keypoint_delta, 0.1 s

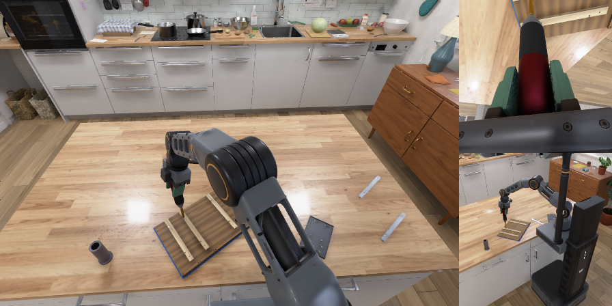R -189 614 484, -21 97 -15, 62 1 -78, 35. Base. Camera 829, 0 68 73, 100 0 0

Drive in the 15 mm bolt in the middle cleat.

R501498500506501491494500506 B500500500
